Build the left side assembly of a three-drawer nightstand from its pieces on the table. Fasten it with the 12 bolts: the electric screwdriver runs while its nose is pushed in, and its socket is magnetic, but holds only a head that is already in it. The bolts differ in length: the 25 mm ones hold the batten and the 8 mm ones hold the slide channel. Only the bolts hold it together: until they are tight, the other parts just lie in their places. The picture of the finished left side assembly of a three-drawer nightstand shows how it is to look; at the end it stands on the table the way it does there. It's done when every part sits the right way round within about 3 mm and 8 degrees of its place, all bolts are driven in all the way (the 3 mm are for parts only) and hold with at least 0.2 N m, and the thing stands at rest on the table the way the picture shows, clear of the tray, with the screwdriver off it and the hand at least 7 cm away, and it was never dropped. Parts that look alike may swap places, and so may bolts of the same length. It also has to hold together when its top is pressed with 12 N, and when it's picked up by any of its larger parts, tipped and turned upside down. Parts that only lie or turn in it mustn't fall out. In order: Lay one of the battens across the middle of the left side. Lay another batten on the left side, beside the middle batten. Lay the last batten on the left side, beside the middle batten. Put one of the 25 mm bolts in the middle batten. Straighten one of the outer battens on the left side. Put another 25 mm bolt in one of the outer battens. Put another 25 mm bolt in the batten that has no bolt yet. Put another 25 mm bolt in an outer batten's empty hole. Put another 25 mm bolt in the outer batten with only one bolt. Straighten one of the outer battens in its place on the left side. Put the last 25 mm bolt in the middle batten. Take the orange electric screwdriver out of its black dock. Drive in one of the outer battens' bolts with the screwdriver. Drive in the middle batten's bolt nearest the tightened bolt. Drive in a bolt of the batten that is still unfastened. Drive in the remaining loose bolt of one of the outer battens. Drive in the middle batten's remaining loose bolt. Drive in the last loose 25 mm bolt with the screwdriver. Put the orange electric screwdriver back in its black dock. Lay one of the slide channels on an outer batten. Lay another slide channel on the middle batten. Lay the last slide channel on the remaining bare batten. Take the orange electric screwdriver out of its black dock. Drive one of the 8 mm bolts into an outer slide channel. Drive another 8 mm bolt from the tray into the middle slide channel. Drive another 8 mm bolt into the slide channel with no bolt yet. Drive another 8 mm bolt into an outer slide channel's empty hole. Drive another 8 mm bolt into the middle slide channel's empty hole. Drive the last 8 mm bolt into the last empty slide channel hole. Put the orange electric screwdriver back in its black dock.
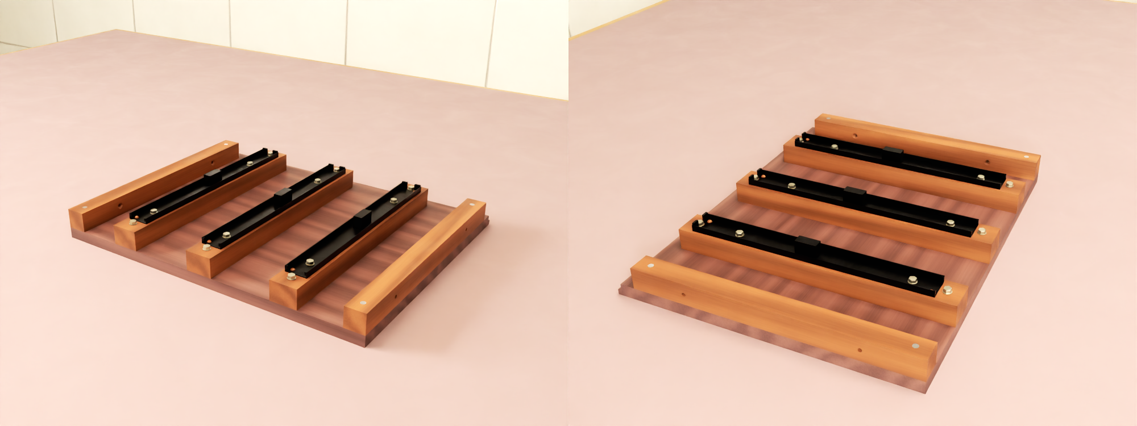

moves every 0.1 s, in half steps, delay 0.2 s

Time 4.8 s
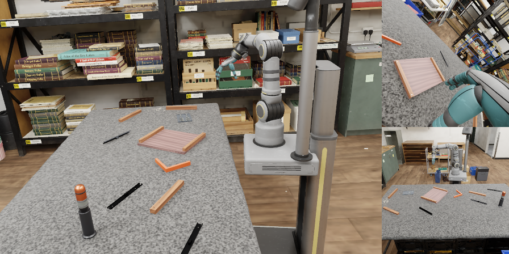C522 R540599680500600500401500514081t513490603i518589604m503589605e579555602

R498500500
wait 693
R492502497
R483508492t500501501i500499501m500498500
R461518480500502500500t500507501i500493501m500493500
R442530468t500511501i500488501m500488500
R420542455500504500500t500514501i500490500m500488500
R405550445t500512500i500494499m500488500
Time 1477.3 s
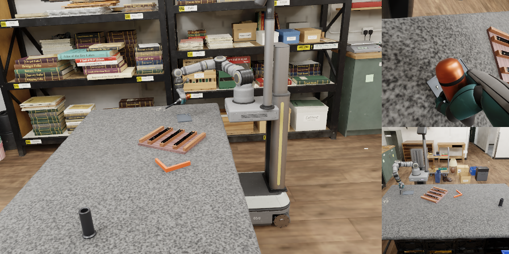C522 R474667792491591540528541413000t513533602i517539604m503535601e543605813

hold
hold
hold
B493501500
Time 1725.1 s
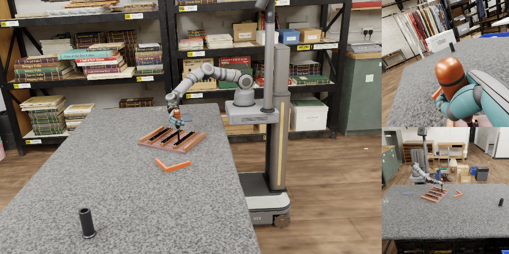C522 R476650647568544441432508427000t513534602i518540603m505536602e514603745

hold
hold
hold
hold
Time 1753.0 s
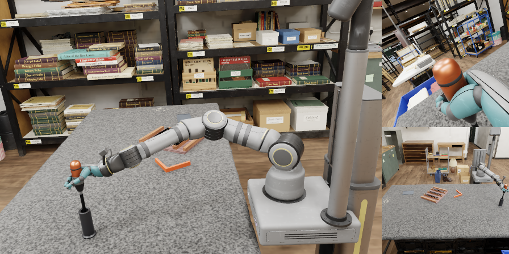C522 R390633474437534430428508569000t513535602i518540603m505536602e510605518

hold
R500500502
R500506502
R500518500
R502534500
R502548500
R502562500502500500500
R500568500
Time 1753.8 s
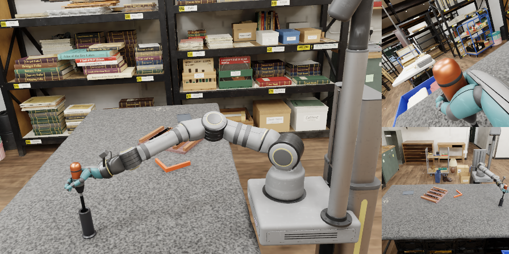C522 R390635474437534430428508569000t513535602i518540603m505536602e510607518

R500566500
R502558500
R502548502
R504538504
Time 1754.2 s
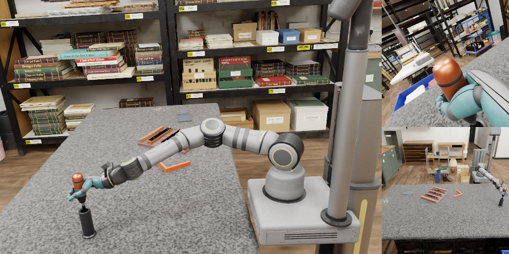C522 R389645474437535430428507569000t513535602i518540603m505536602e509614519

R502530504
R502522502
R502516502
R502510500
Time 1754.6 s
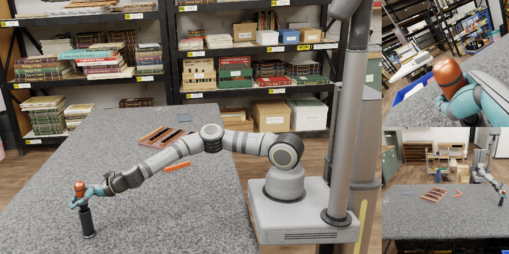C522 R390652474437535430428507569000t513535602i518540603m505536602e508619519

hold
hold
hold
hold
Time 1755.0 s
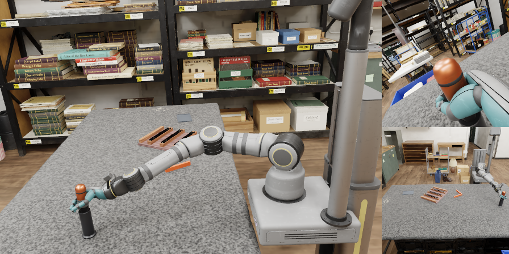C522 R390655474437535430428507569000t513535602i518540603m505536602e508621519

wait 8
Rt499511496i499490495m499498499
Rt500502499i500498499m500499500
Rt500499500i500501500m501501500
Rt500499500m501502500
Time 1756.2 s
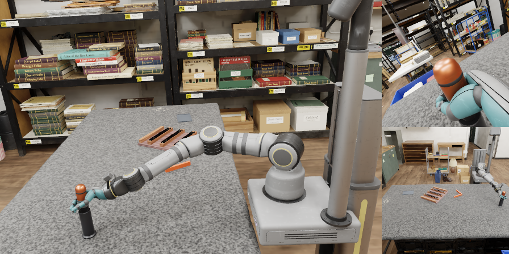C522 R390655474437535430428507569000t512534602i516541604m505535602e508620519

Rt499498500i500501500m501503500
Rt499498500i500502500m501504501
Rt498490501i501511500m502514503
Rt498481502i500519501m501518504
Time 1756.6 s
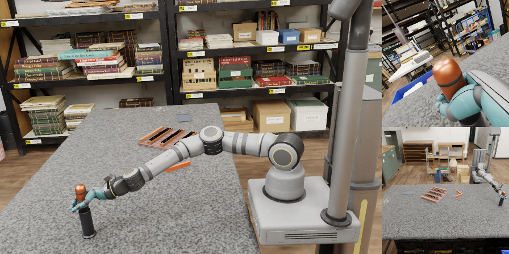C522 R390655474437535430428507569000t514532602i518543604m505537601e508620519

Rt499477501i500520501m500523503
R500500502500500502500t500480501i500519501m499521502
Rt500482500i500517500m498521500
Rt500487500i500514500m498517500
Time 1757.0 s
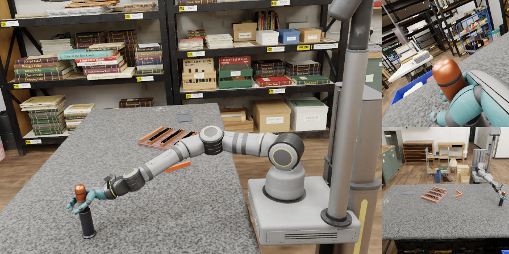C522 R390655474437535430428507569036t512513604i518563605m506559605e508620519

Rt500493500m498512500
hold
R500498500
hold
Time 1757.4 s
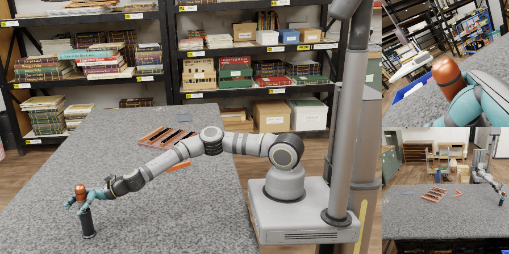C522 R390655474437534430427506569069t512498604i518579605m504579606e508621520

hold
hold
hold
hold
hold
Ri500501500
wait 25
R502498504
R507498507
R512498515e511504523
R521498524
R532496536
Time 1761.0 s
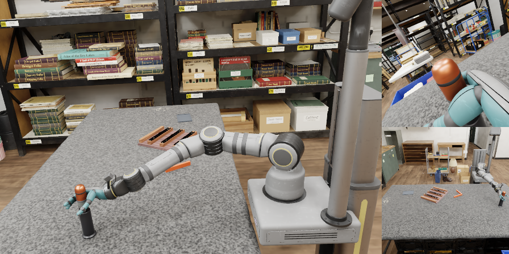C522 R390655474437534430427506569070t512498605i518581605m504580606e508621520

R544490547
R556480562
R564470569
R565464571
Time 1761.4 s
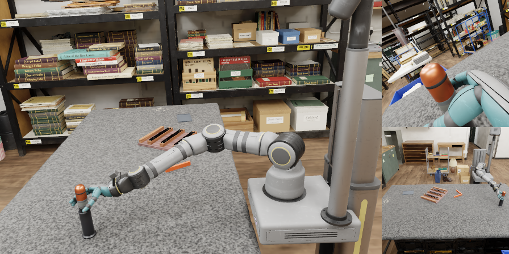C522 R394654479437535430428506569070t512498605i518581605m504580606e512621527

R560462564
R546468549
R532474533
R516484518
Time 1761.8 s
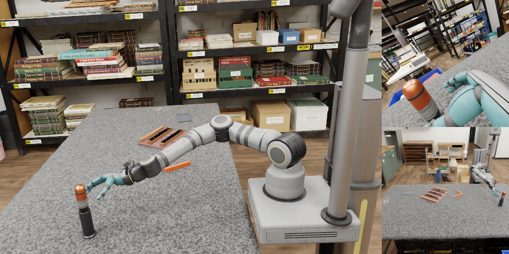C522 R404649489437534431428506569070t512498605i518581605m504580606e520616539

hold
hold
hold
hold
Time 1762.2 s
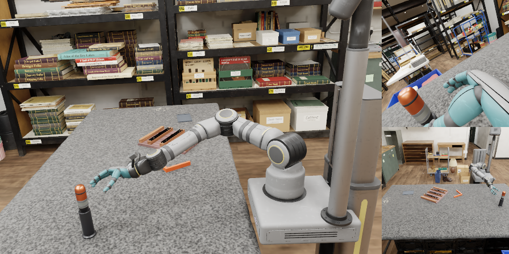C522 R408646494437534430428506569070t512498605i518581605m504580606e525612542

hold
hold
hold
hold
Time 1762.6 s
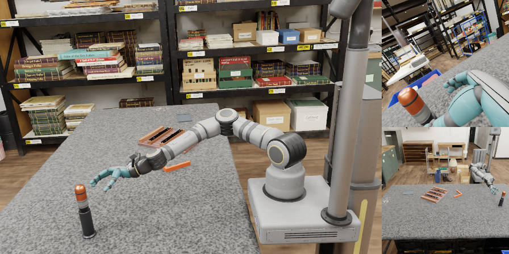C522 R408646494437534430428506569070t512498605i518581605m504580606e525612542

hold
hold
hold
hold
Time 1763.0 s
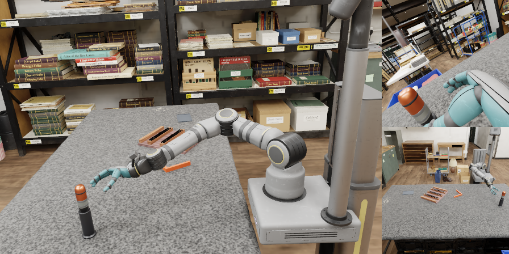C522 R408646494437534430428506569070t512498605i518581605m504580606e525612542

done
